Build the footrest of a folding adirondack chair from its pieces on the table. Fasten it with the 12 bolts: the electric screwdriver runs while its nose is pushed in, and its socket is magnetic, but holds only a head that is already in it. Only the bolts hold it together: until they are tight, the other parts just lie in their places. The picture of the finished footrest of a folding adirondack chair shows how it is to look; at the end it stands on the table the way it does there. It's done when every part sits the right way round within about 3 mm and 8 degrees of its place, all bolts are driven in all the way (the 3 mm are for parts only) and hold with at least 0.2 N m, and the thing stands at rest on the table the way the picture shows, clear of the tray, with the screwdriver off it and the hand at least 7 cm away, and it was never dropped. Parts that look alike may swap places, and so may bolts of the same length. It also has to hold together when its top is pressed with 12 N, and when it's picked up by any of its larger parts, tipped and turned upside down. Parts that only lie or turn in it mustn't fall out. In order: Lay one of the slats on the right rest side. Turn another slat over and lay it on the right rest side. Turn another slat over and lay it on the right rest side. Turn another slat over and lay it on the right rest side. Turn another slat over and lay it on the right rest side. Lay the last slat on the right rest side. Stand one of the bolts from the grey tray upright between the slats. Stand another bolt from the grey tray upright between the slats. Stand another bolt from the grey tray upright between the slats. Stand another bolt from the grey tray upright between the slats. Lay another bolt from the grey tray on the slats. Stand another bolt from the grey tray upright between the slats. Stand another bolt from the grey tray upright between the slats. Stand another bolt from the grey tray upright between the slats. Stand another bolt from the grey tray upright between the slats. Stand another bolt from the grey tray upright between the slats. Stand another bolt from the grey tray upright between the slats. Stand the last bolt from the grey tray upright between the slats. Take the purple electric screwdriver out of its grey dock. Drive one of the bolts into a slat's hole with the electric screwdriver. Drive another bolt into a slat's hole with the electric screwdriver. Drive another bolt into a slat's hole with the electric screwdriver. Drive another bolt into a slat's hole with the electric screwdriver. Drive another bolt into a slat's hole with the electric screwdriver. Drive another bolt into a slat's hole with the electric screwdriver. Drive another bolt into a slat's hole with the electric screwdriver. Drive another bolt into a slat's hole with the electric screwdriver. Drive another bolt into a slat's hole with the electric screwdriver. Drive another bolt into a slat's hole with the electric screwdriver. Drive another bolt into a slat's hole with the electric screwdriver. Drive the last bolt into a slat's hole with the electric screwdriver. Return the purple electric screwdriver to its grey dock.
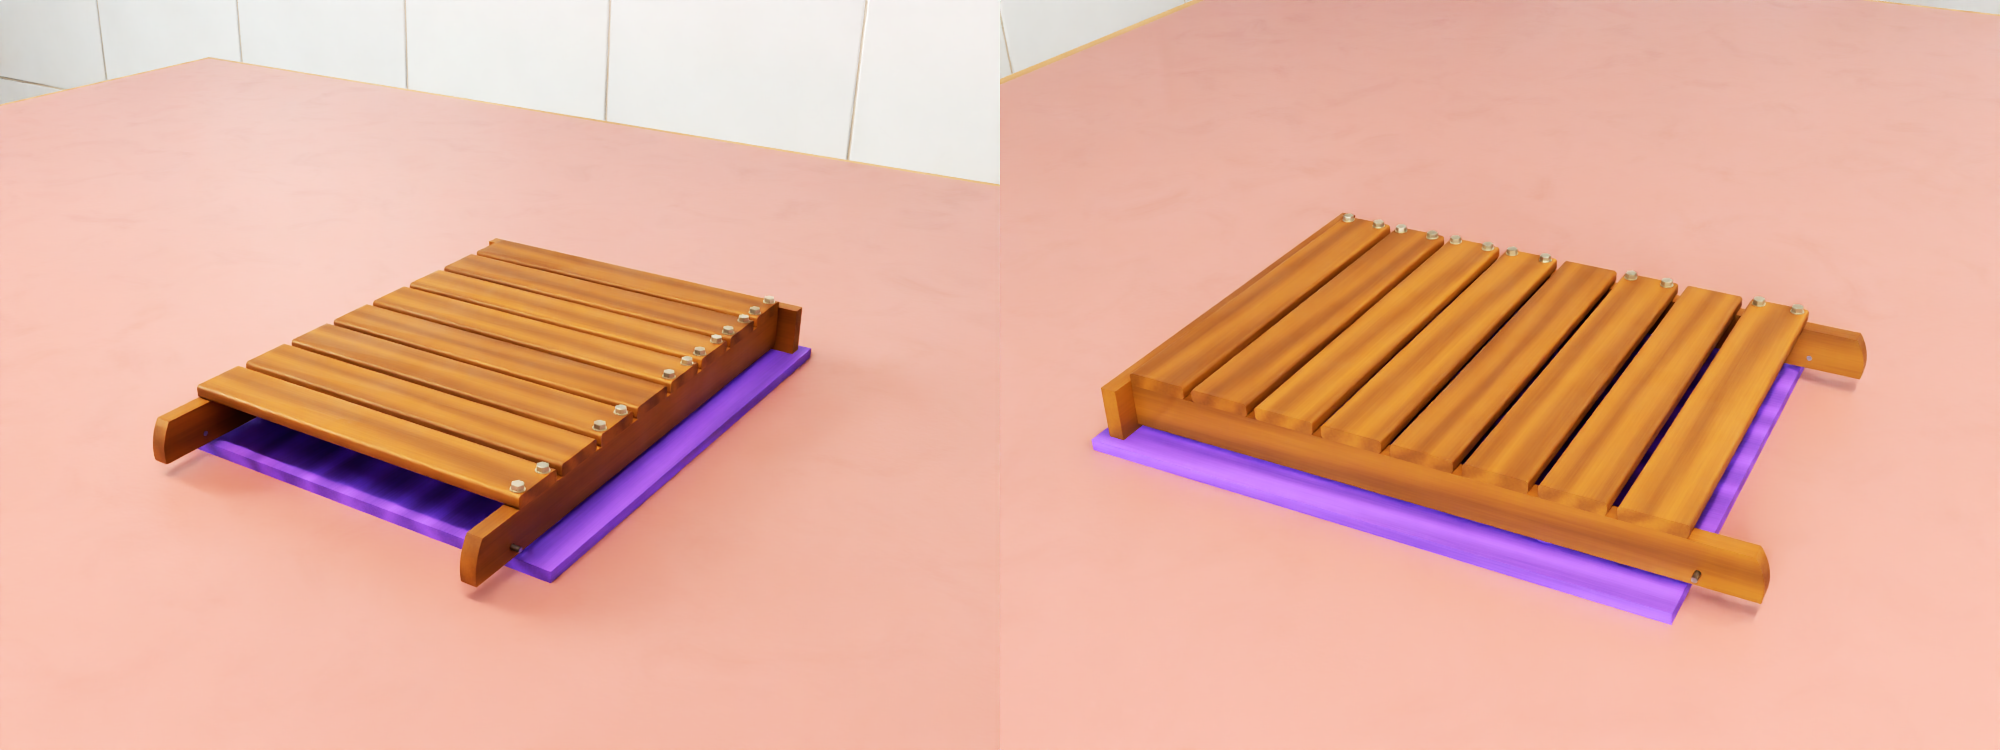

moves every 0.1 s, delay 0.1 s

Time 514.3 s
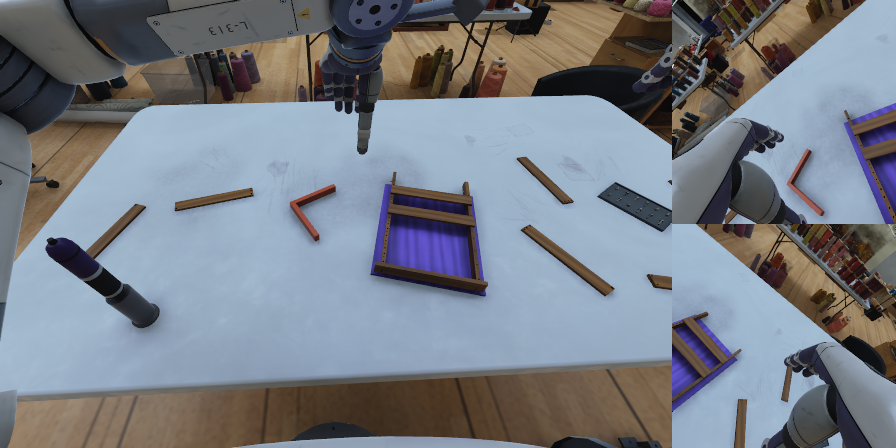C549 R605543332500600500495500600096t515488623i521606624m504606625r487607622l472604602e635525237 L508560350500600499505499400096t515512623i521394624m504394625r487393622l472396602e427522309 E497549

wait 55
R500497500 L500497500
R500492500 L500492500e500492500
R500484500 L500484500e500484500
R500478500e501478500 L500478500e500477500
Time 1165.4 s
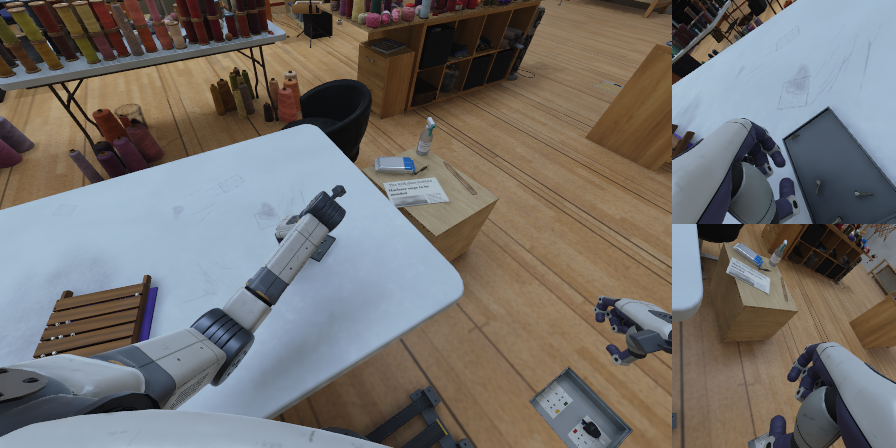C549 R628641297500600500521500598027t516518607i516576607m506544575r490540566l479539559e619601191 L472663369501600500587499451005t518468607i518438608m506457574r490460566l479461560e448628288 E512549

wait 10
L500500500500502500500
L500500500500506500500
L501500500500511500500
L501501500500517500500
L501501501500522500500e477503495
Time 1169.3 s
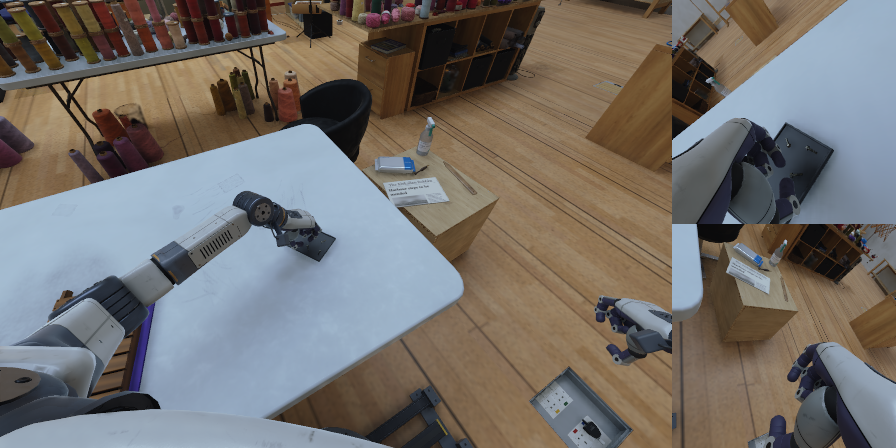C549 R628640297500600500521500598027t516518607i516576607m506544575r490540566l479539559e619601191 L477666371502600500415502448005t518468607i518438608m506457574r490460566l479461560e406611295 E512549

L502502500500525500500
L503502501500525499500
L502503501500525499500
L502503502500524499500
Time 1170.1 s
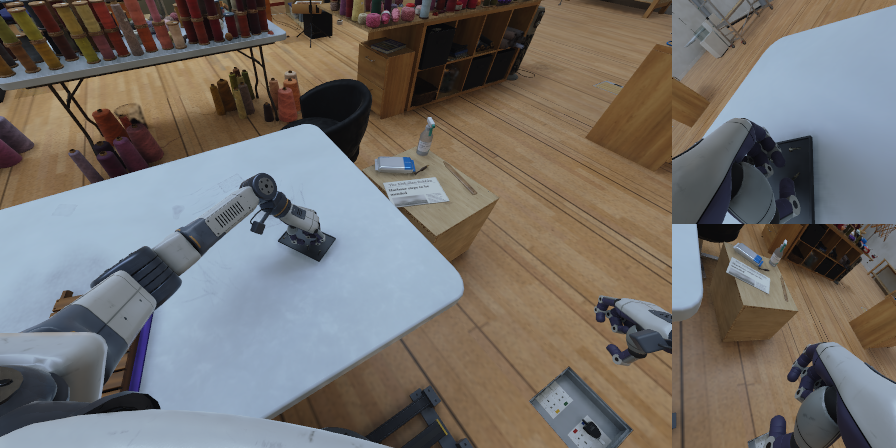C549 R628640297500600500521500598027t516518607i516576607m506544575r490540566l479539559e619601191 L479668371504600499401504514005t518468607i518438608m506457574r490460566l479461560e419607308 E512549

L501507500500507500500
L500510500500503500500
L500511500
L501509500
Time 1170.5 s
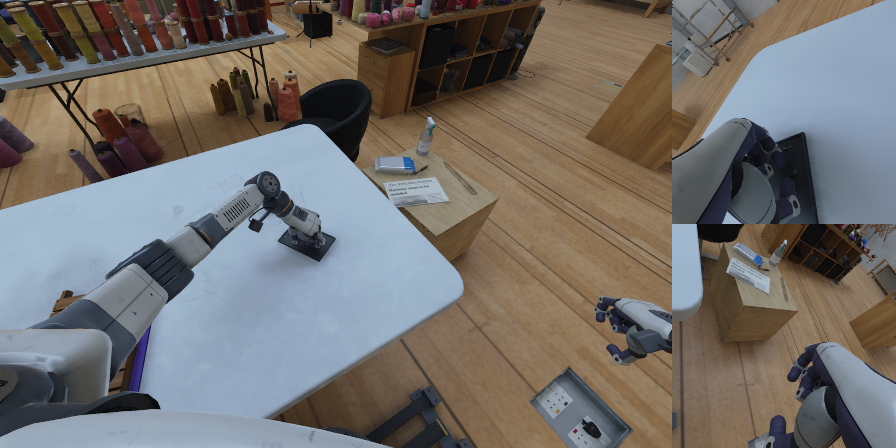C549 R628640297500600500521500598027t516518607i516576607m506544575r490540566l479539559e619601191 L479670372504600499403504522005t518468607i518438608m506457574r490460566l479461560e422606309 E512549

L501507500
L500504500t500499499i500501499
Lt500497498i501504498m500500499r500500499l500500499
L500503500t500495498i501506498m500500497r500500497l500500497
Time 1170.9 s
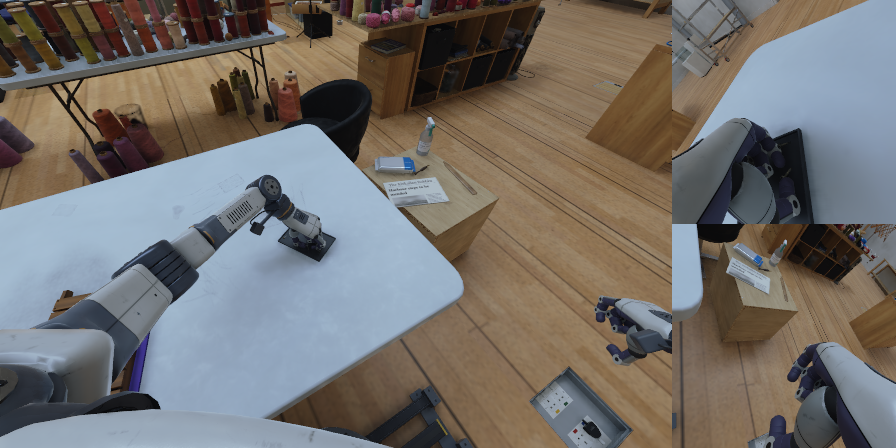C549 R628640297500600500521500598027t516518607i516576607m506544575r490540566l479539559e619601191 L479673372504600499403504522004t518467606i518439608m506457574r490460566l479461560e424607309 E512549

Lt500494498i501505498m500500497l501500497
L500499500i500504499m500500497r500500497
Lt500497499m500500497r500500497l501499497
L500501500t500498500i500502500m500500497r500500497
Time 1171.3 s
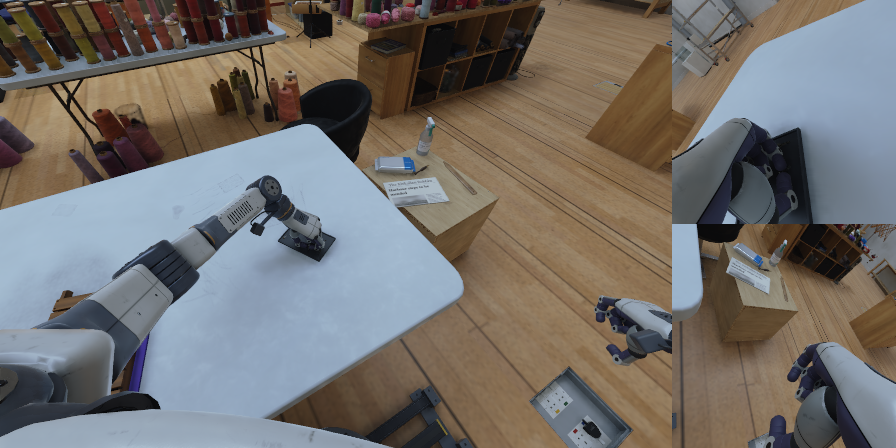C549 R628641297500600500521500598027t516518607i516576607m506544575r490540566l479539559e619601191 L479673372504600499403504522000t518461604i519444605m506457571r490460563l479461557e424607309 E512549

L500502500t500498500i500502500m500500497r500500497l500500498
L500502500t500497500i500503500m500500497r500500497l500500498
Lm500500497l500500498
Lt500496499i500503499m500500497r500499498l500499498
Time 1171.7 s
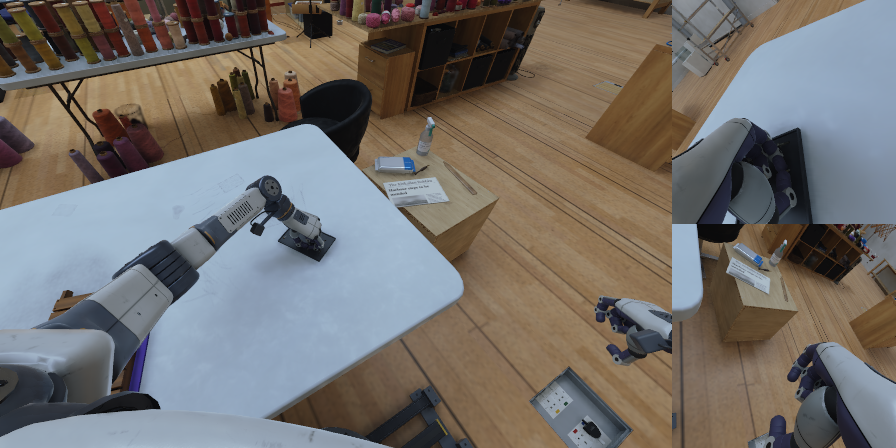C549 R628640297500600500521500598027t516518607i516576607m506544575r490540566l479539559e619601191 L479673372504600499403504522000t518460604i519446606m507456567r490460559l479460553e424607309 E512549

Li501504499
Lt500498500i500502500m500499499r499498499
Lm500499501r499498500l500499501
L499501500r499499501l500500501
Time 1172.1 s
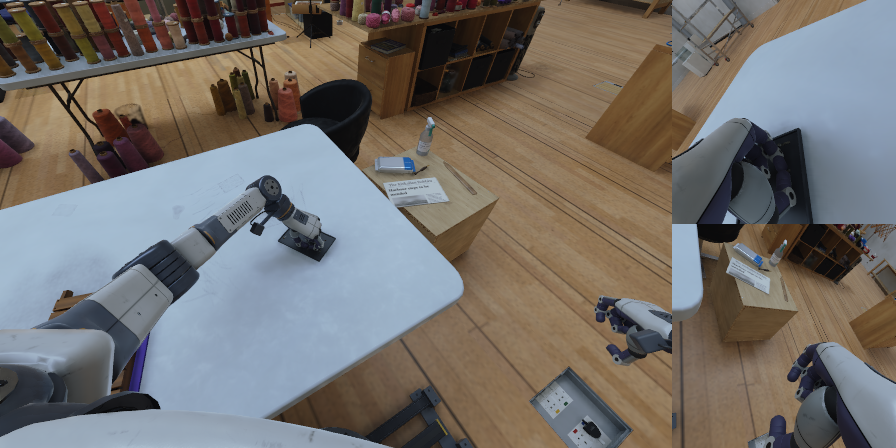C549 R628640297500600500521500598027t516518607i516576607m506544575r490540566l479539559e619601191 L479673372504600499403504522000t518460605i519446607m507456564r490459557l479460552e424607309 E512549

L499499500m500500502r500500502l500500502
L499496500
L500493500t500497499i500503499
L501490499i501504498
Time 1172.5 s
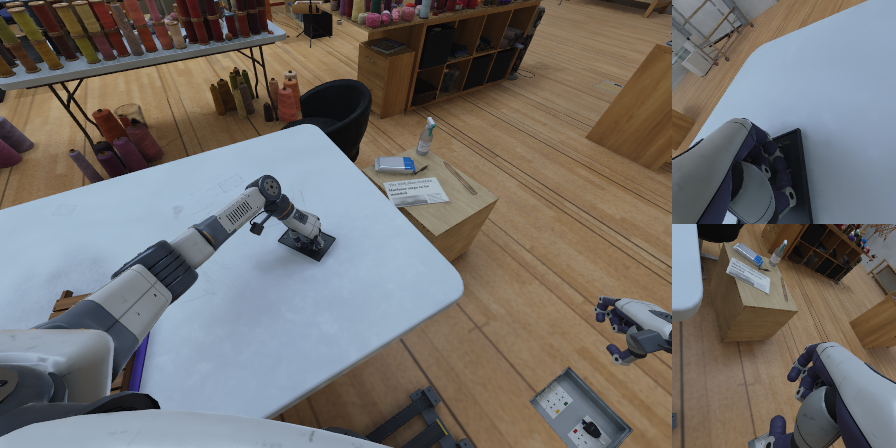C549 R628640297500600500521500598027t516518607i516576607m506544575r490540566l479539559e619601191 L479672372504600499403504522000t518459605i519446607m507456566r490458559l478459554e423607309 E512549

L501492499t501496498i501505498m500500499r500500499l500500499
L500495500t501495497i501505497r500499498l500499498
Li501505497m500499498
Lt501494497m500499498r500499498
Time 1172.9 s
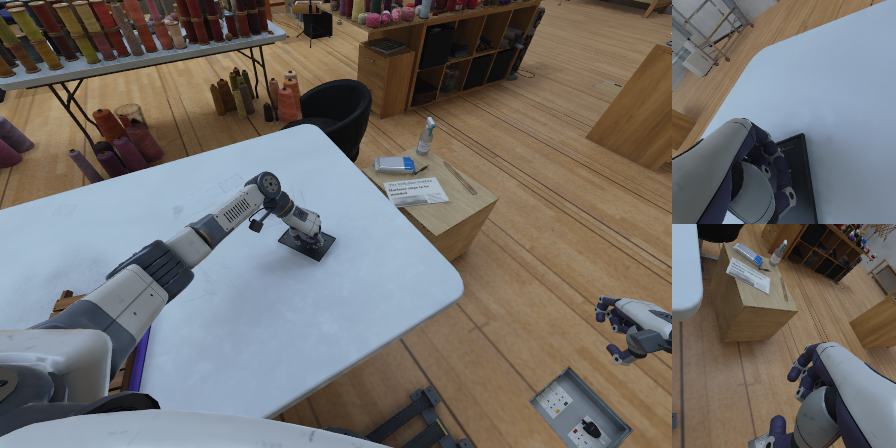C549 R628640297500600500521500598027t516518607i516576607m506544575r490540566l479539559e619601191 L479670371504600499403504522000t518459606i519447607m507456565r490458558l478459553e422606309 E512549

Ll500500499
Lm500500499
Lm500500499r500500499
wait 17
L500496500
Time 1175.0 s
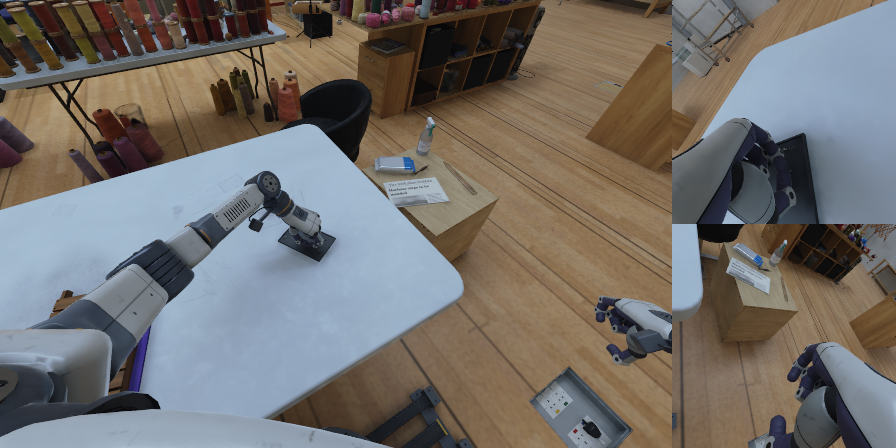C549 R628640297500600500521500598027t516518607i516576607m506544575r490540566l479539559e619601191 L479670372504600499403504522000t518459606i519447607m507455563r490457556l478459551e422606309 E512549

L500489499
L497482499500499500500
L491478497500496501500e479494496
L481481494501491502500
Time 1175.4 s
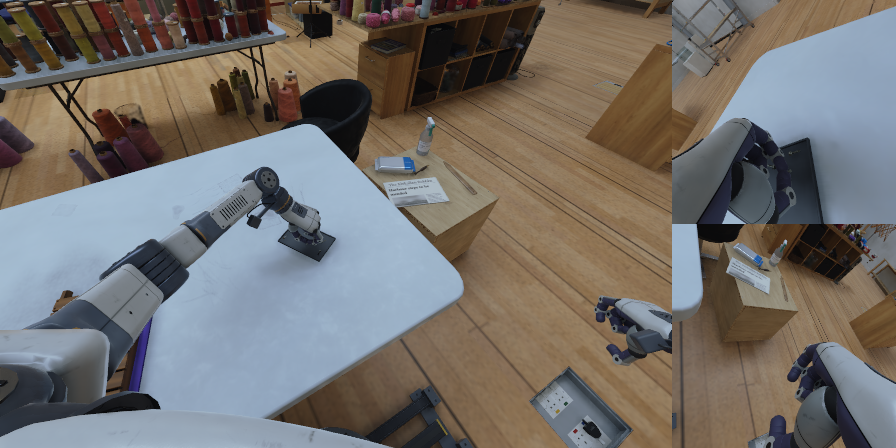C549 R628641297500600500521500598027t516518607i516576607m506544575r490540566l479539559e619601191 L478665371504600499402504521000t518459606i519447607m507455563r490457556l478459551e420606309 E512549

L468489488503485503500
L456497484504479504500
L450500483504476505500
L450500483504476504500
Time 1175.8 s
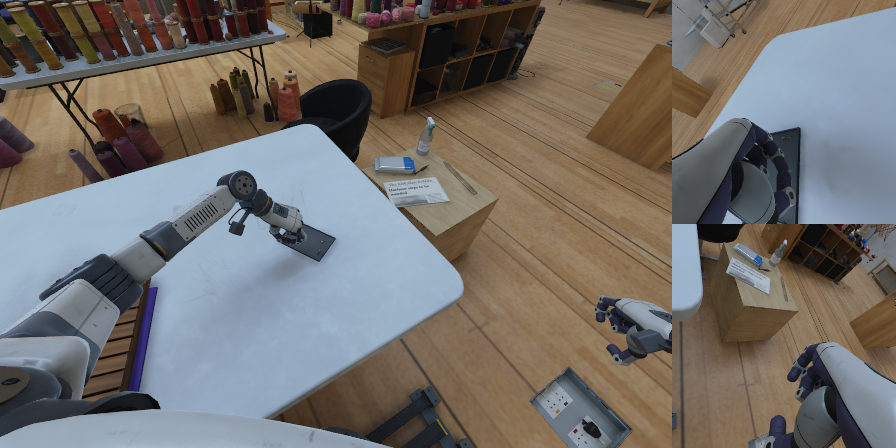C549 R628640297500600500521500598027t516518607i516576607m506544575r490540566l479539559e619601191 L462661366497600504400497495000t518459606i519447607m507455563r490457556l478459551e399604297 E512549

L451499483504476505500
L452497482504477505500
L453497481504477505500
L452499480504477504500
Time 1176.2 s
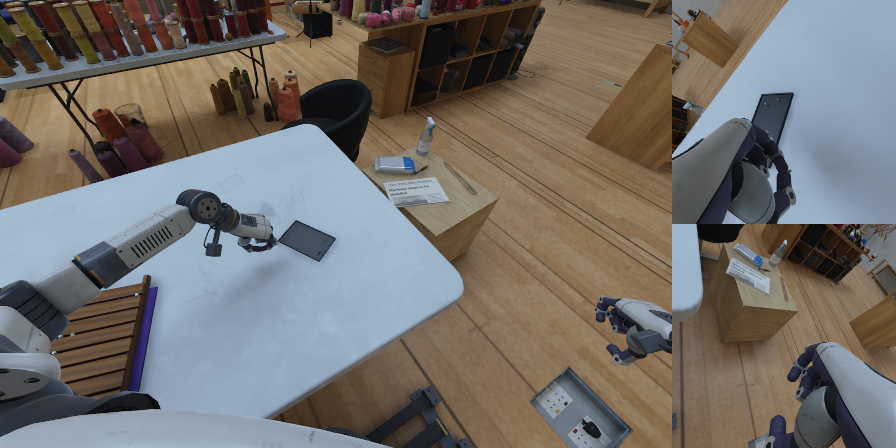C549 R628640297500600500521500598027t516518607i516576607m506544575r490540566l479539559e619601191 L445660360490599507406493467000t518459606i519447607m507455563r490457556l478459551e385600285 E512549

L451501478504477504500
L452501477504477505500
L454500475503478505500
L455499474503478505500
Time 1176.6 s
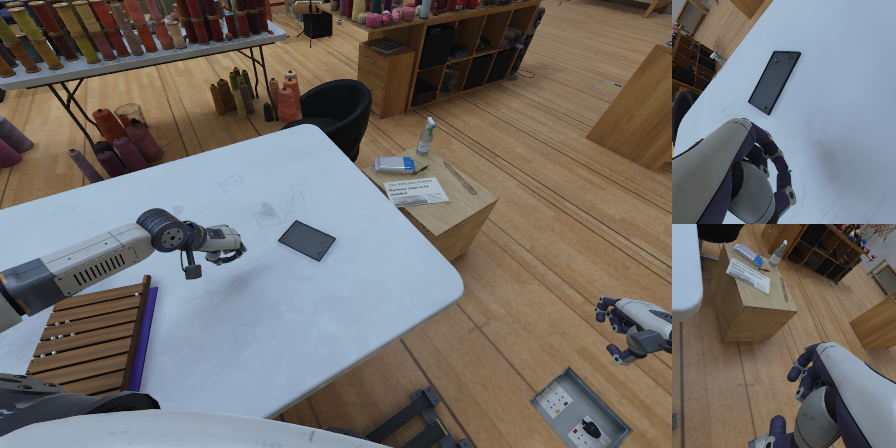C549 R628640297500600500521500598027t516518607i516576607m506544575r490540566l479539559e619601191 L424660350480598508424489436000t518459606i519447607m507455563r490457556l478459551e369583270 E512549

L455499473503479505500
L457499473504480504500
L460499474503481504500
L463500474503482503500e498443511
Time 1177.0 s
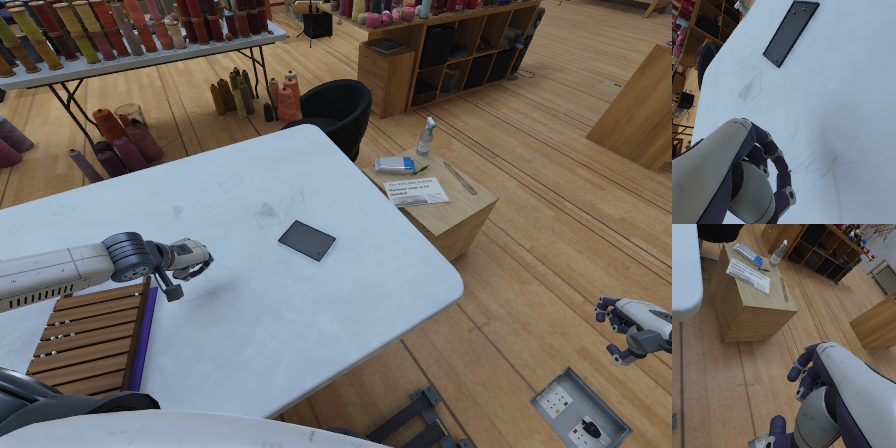C549 R628640297500600500521500598027t516518607i516576607m506544575r490540566l479539559e619601191 L406660339472596506445489417000t518459606i519447607m507455563r490457556l478459551e363562266 E512549

L463500472503482503500e502449512
Re500501500 L461501468503482503500e503459507
L459501466503481504500
L457500465504480504500
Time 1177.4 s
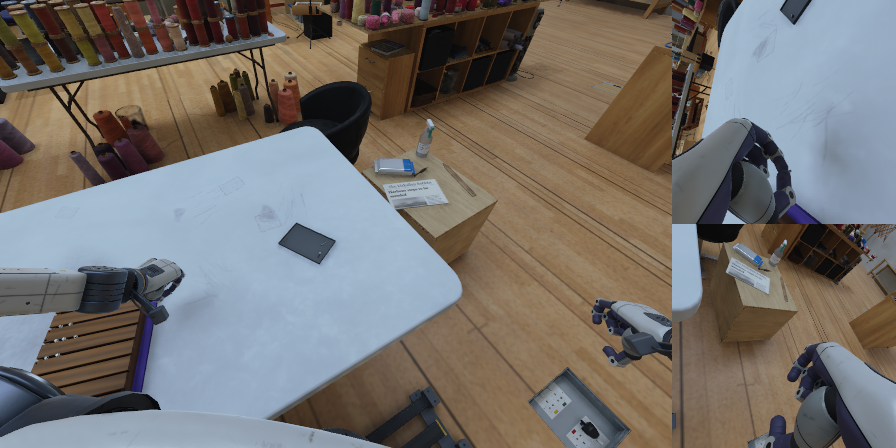C549 R628642297499600500521500598027t516518607i516576607m506544575r490540566l479539559e618602191 L391661327467594502467490406000t518459606i519447607m507455563r490457556l478459551e364546269 E512549

L457497465503481504500
L458499464503481504500
L458499465503481504500
L457500464503480504500
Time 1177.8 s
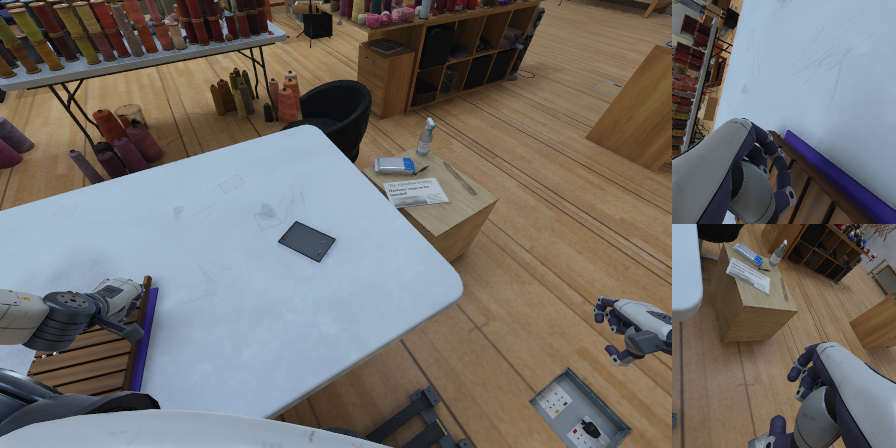C549 R628641297500600500521500598027t516518607i516576607m506544575r490540566l479539559e618601191 L376660315462593498489493401000t518459606i519447607m507455563r490457556l478459551e364539269 E512549

L458499466503481504500
L461499469503483504500
L467499474502486504500
L474500479501489503500
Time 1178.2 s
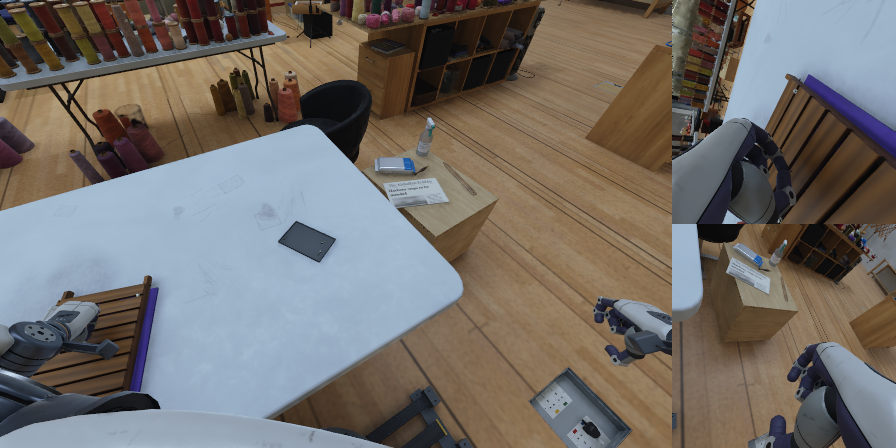C549 R628641297500600500521500598027t516518607i516576607m506544575r490540566l479539559e618601191 L358660301459591492516498401000t518459606i519447607m507455563r490457556l478459551e365536267 E512549

L482500485501492502500
L487500489501495501500
L492500494500497501500
L495500497500498501500
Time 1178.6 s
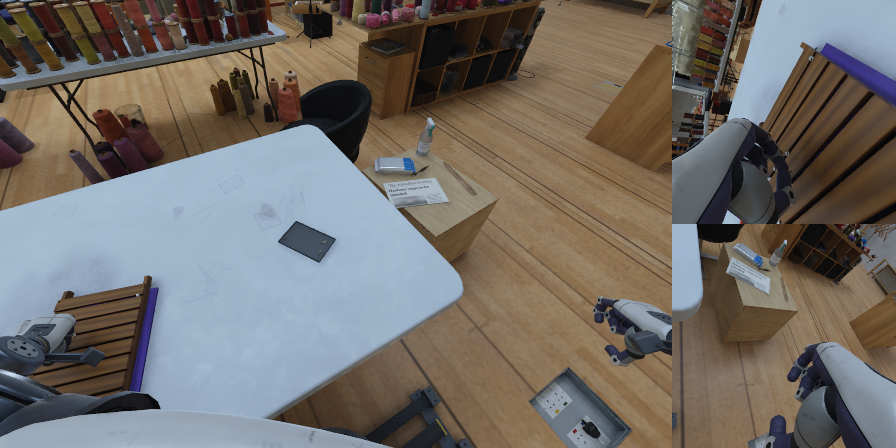C549 R628641297500600500521500598027t516518607i516576607m506544575r490540566l479539559e618601191 L353660296458590490524500403000t518459606i519447607m507455563r490457556l478459551e365535267 E512549

hold
L500500499
hold
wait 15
L501504501
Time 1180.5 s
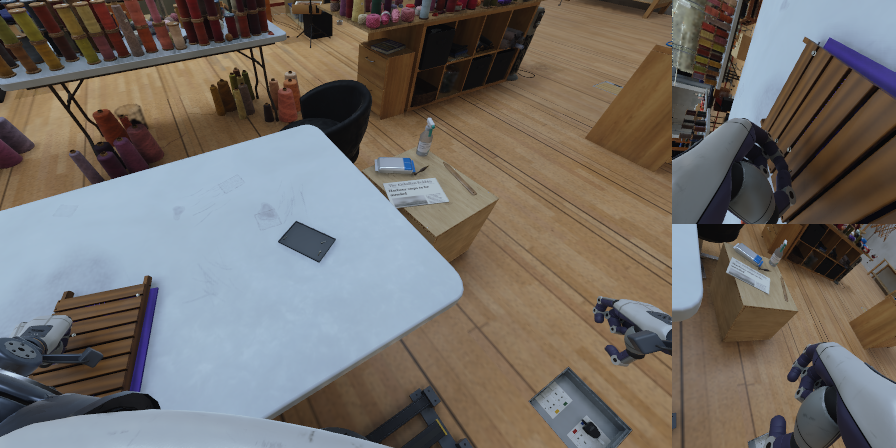C549 R628641297500600500521500598027t516518607i516576607m506544575r490540566l479539559e618601191 L352660295457590489525500403000t518459606i519447607m507455563r490457556l478459551e365535267 E512549

L503509502
L503511502
L501510502500501500500
L500507501
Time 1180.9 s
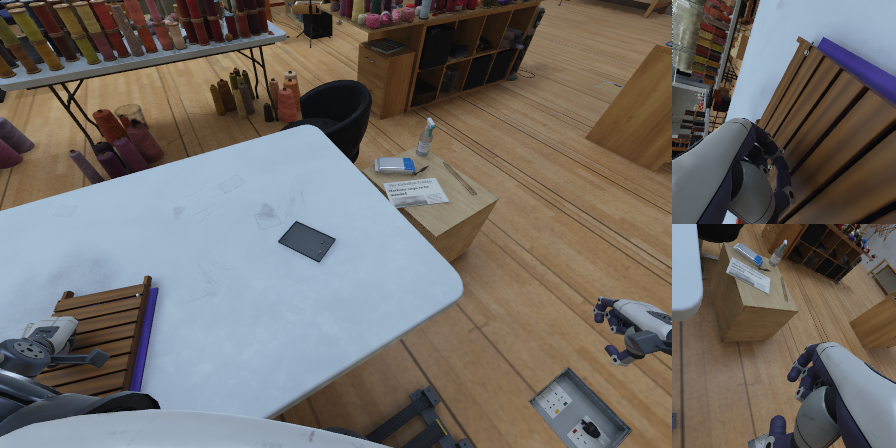C549 R628641297500600500521500598027t516518607i516576607m506544575r490540566l479539559e619601191 L353663296458590489524500403000t518459605i519447607m507455563r490457556l478459551e364539267 E512549

L500505501
hold
Lt501496498i501504498
Lt500498499i500502499
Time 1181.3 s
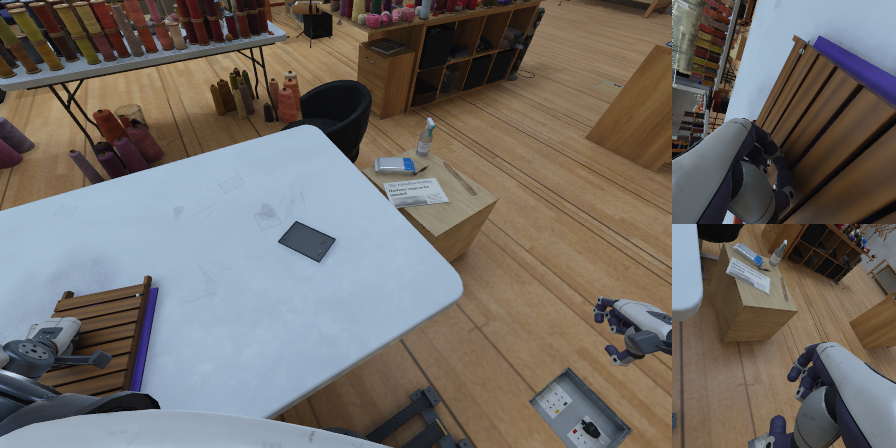C549 R628641297500600500521500598027t516518607i516576607m506544575r490540566l479539559e618601191 L353664296457590489524500403000t518459605i519447607m507455563r490457556l478459551e364541267 E512549

Lt500501500i500499500
Lt500503500i500497500
Lt500506501i500494500
Lt500507501i499492501m500501505r500501504l501501503
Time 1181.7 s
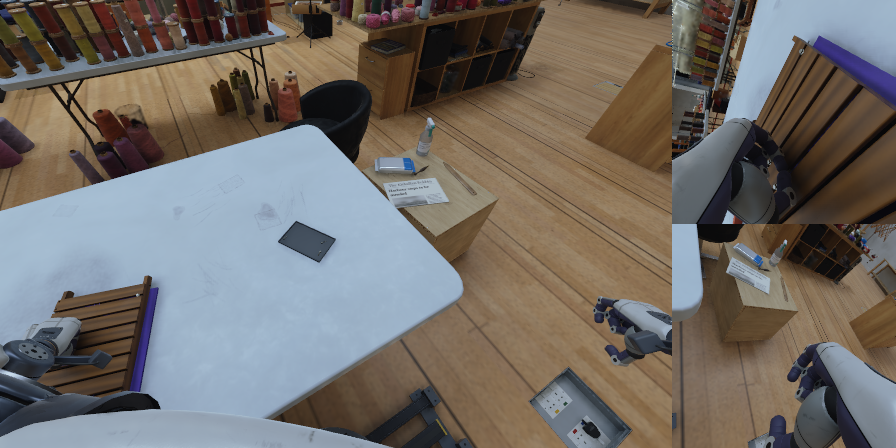C549 R628641297500600500521500598027t516518607i516576607m506544575r490540566l479539559e618601191 L353664296457590489524500403000t518461606i520445607m507455563r490457556l478459551e364541267 E512549

Li498492501m500502507l500501503
Lt499503500i498494501m500502508r500503505l501503504
Lm500500506r500501505l500501504
Lm500499504r500501505l501501504
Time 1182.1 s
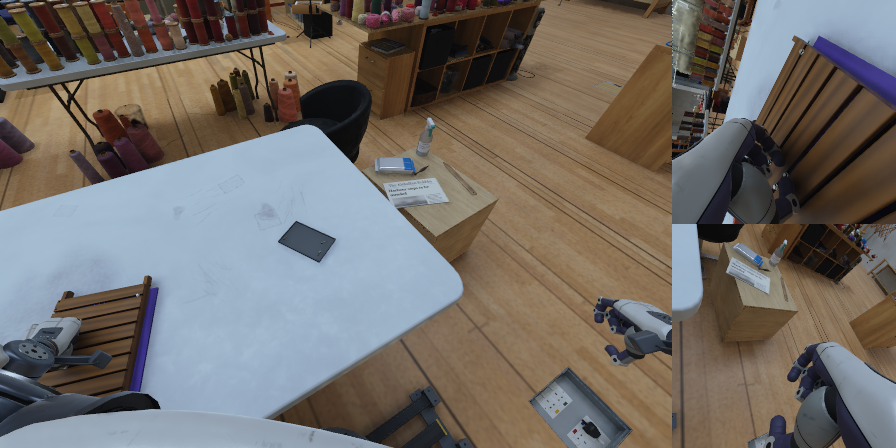C549 R628641297500600500521500598027t516518607i516576607m506544575r490540566l479539559e618601191 L353664296457590489524500403005t518467606i518437608m507457571r490460561l478461555e364541267 E512549

Lr500499503
Li499500500r500500502l500500502
Li499501500m500500501
Ll500500501
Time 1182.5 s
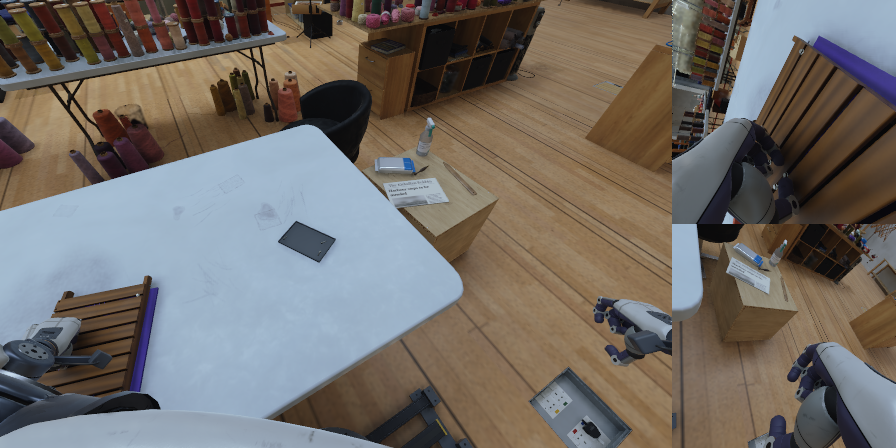C549 R628641297500600500521500598027t516518607i516576607m506544575r490540566l479539559e618601191 L353664296457590489524500403006t517467606i518436608m507456574r490460566l478461559e364541267 E512549

Li499502500
Li500502500
hold
Li500502500
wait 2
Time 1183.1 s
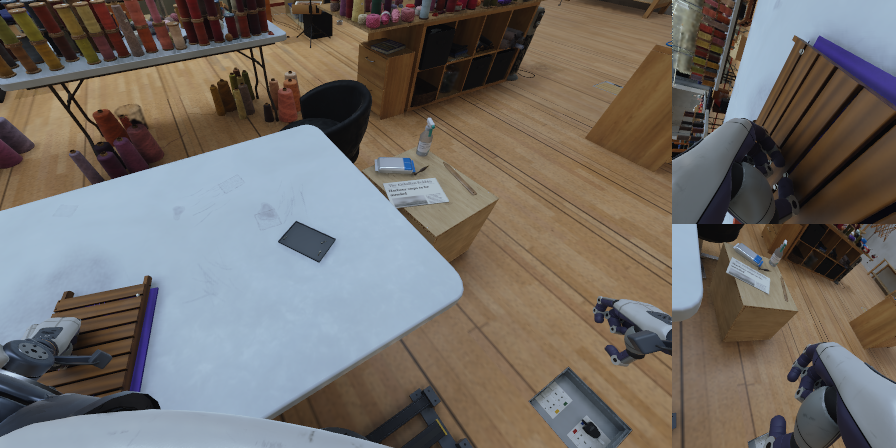C549 R628641297500600500521500598027t516518607i516576607m506544575r490540566l479539559e618601191 L353664296457590489524500403005t517467606i518438608m507456574r490460566l479461559e364541267 E512549

L500498500t500503500i499498500
L500495500
L502490502500499500500i499498500
L507487505501498499500i500499500
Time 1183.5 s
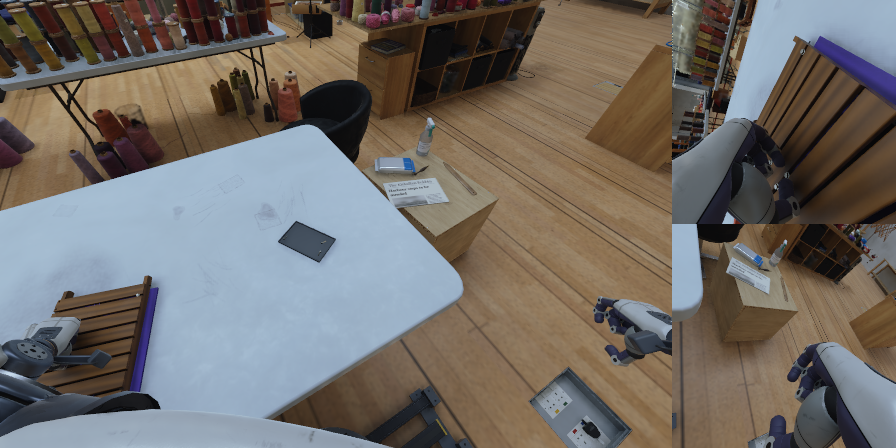C549 R628641297500600500521500598027t516518607i516576607m506544575r490540566l479539559e619601191 L353664296457590489524500403007t517469606i518437608m507456574r490460566l479461559e364540267 E512549

L517489511501497499500
L531494518502494497500
L542499524503492496500t500499500
L545501526503491496500
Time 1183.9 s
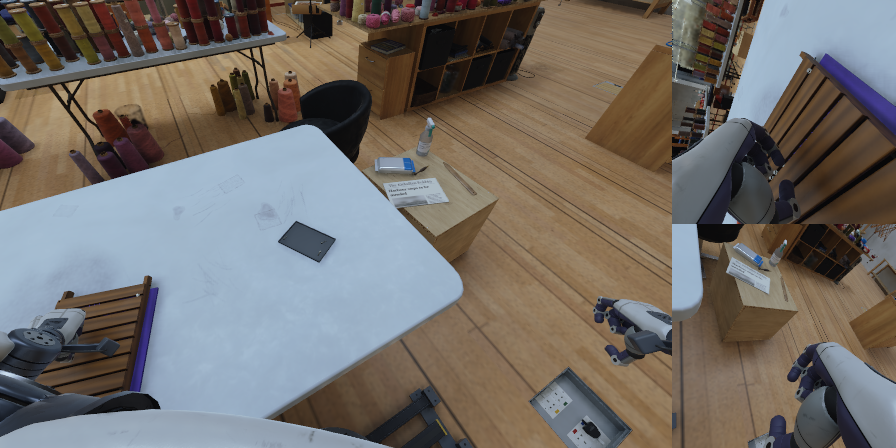C549 R628641297500600500521500598027t516518607i516576607m506544575r490540566l479539559e618601191 L359660300460591489528501404008t517470606i518437608m507456574r490460566l479461559e364538267 E512549

L545502526503491496500i500502499
L545502527503491496500i500501500
L547502528503491496500t500499499i500502499
L548502529503491496500t500499500i500500501
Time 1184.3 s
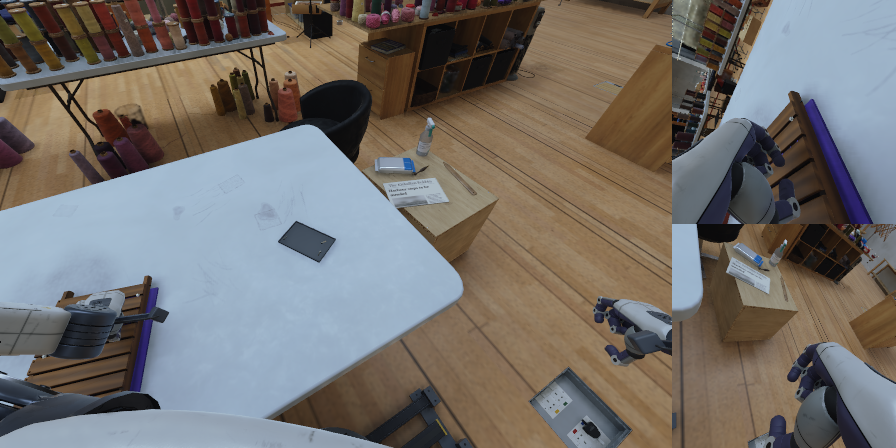C549 R628641297500600500521500598027t516518607i516576607m506544575r490540566l479539559e619601191 L380660312467594488542503409007t517469606i518438608m507456574r490460566l479461559e362553266 E512549

L547502530504491496500
L547502530504491495500t500500501
L547502530503491495500
L547501530503491496500i500501499
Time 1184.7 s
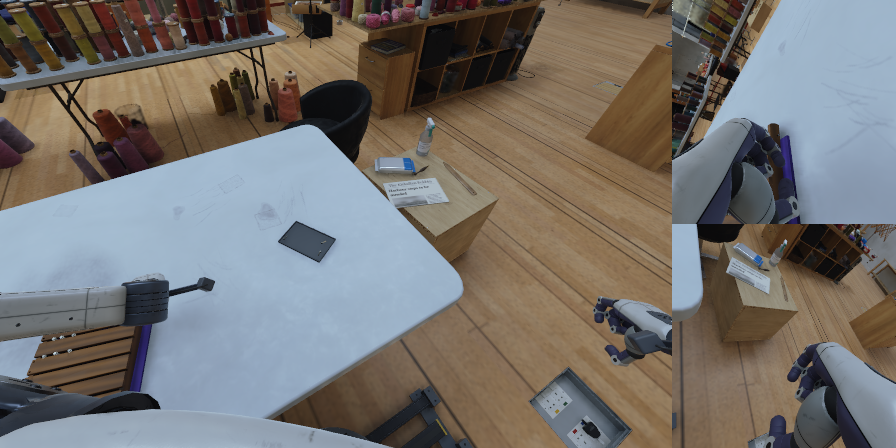C549 R628641297500600500521500598027t516518607i516576607m506544575r490540566l479539559e619601191 L397661322474596489551504414006t517468606i518437608m507456574r490460566l479461559e364569267 E512549

L547501529503490496500
L546500529504490496500
L547500529504491496500
L547501530504491496500
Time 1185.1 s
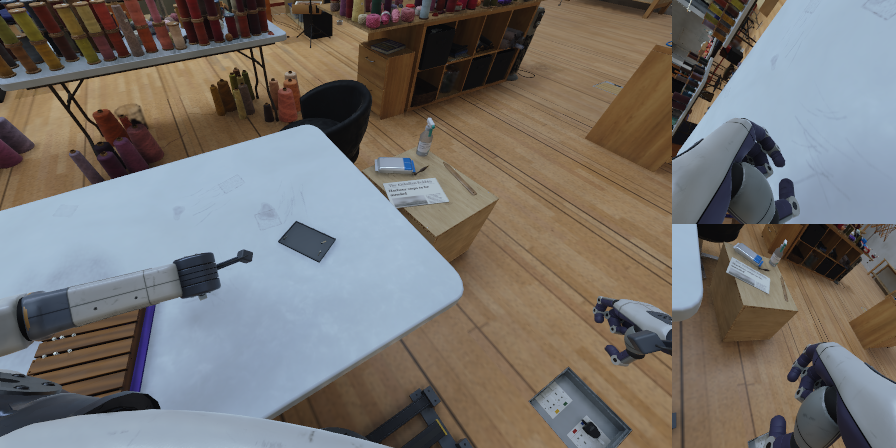C549 R628641297500600500521500598027t516518607i516576607m506544575r490540566l479539559e619601191 L415662334481598489563504422006t517468607i518438608m507456574r490460566l479461559e374592273 E512549

L547502530503491496500
L547502530503491496500
L546501529504491496500
L547501528504491496500e546523527
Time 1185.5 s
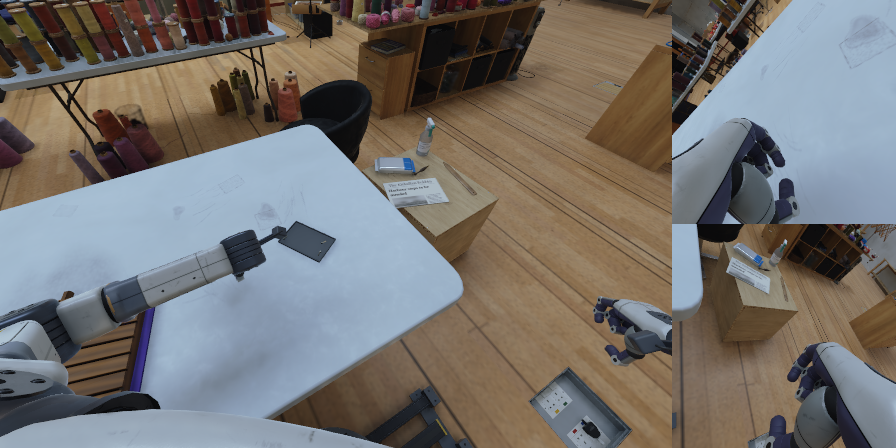C549 R628641297500600500521500598027t516518607i516576607m506544575r490540566l479539559e619601191 L436662347488599492573503432006t517468607i518438607m507456574r490460566l479461559e395610286 E512549

L547501528504491496500
L546500529503491496500
L544500529503491495500
L542502527503492496500
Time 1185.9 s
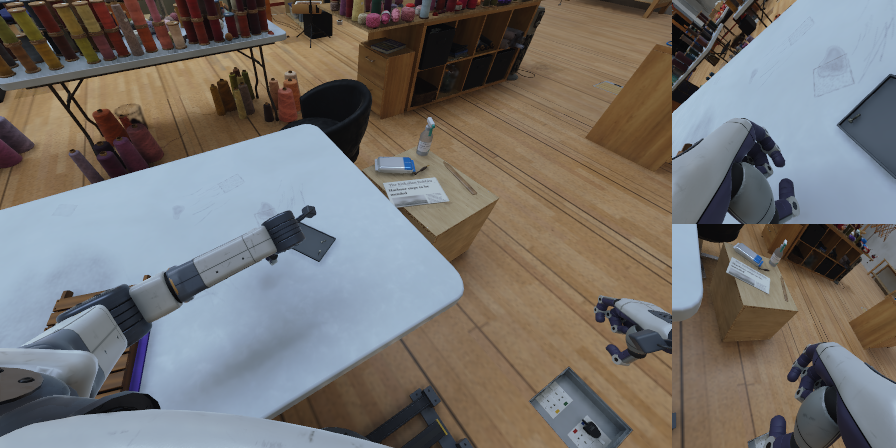C549 R628641297500600500521500598027t516518607i516576607m506544575r490540566l479539559e619601191 L455662359495600495581502442006t517468607i518438607m507456574r490460566l479461559e415616296 E512549

L536503522503493497500
L529502517503495498500
L520500512502496498500
L513500508502497498500
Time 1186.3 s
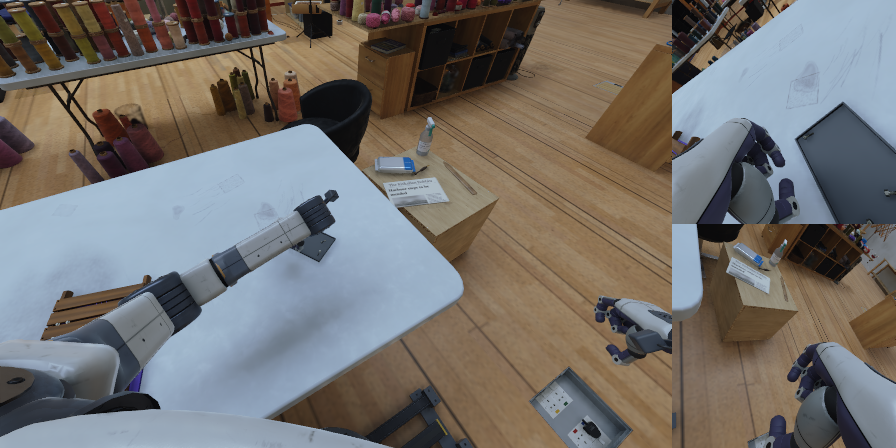C549 R628641297500600500521500598027t516518607i516576607m506544575r490540566l479539559e619601191 L467662366498600498586500449006t517468607i518438607m507456574r490460566l479461559e426617300 E512549

L508500505
L505500502e503498504
L503500501
hold
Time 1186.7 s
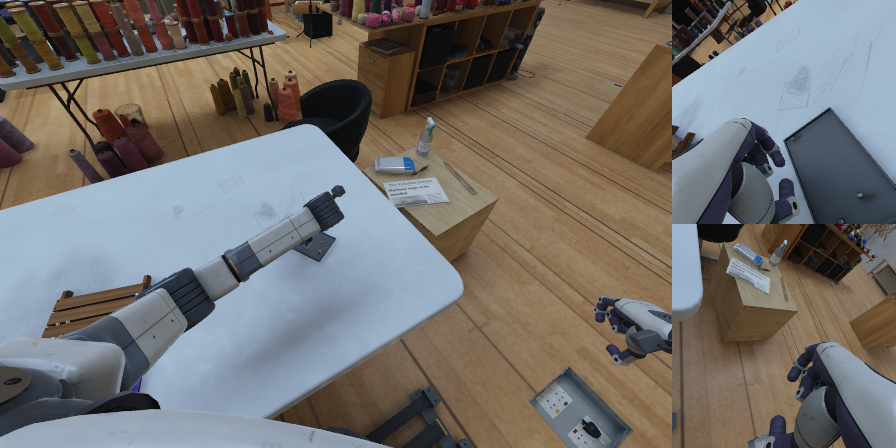C549 R628641297500600500521500598027t516518607i516576607m506544575r490540566l479539559e619601191 L472662369500600500587500451006t517468607i518438607m507456574r490460566l479461559e430616302 E512549

hold
hold
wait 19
L500500500500503500500
L501500499500508500500
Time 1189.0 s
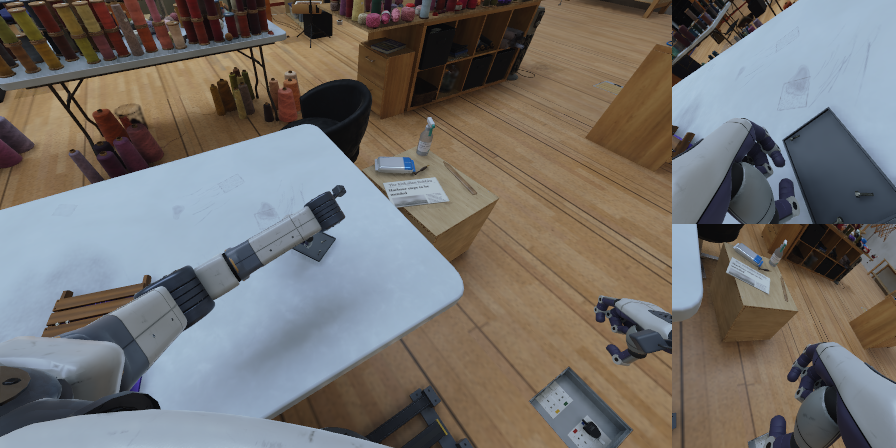C549 R628641297500600500521500598027t516518607i516576607m506544575r490540566l479539559e619601191 L472662369500600500587500451006t517468607i518438607m507456574r490460566l479461559e430616302 E512549

L502501499500515500500t500499500
L503501500500520500500
L504501500500523500500
L504501500500525500500
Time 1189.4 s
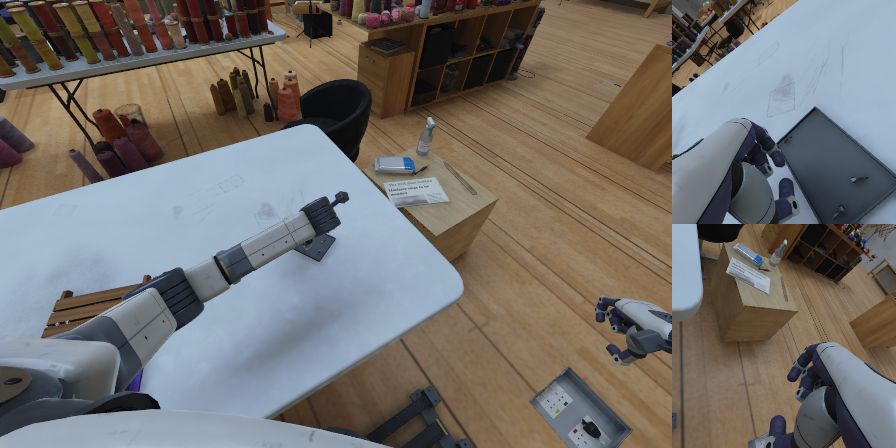C549 R628641297500600500521500598027t516518607i516576607m506544575r490540566l479539559e619601191 L473663369500600500572500430005t517467607i518438607m507456574r490460566l479461559e424615301 E512549

L505502499500525500500t500498498i500502499m500500499r500500499l500500499
L504502499500525499500t501495497i501505498m500500497r500500497l500500498e477492498
L504502499500525499500t501494497i501506498l501500497
L504501500500524500500t500497499i500503499m500500497r500500497l501499497
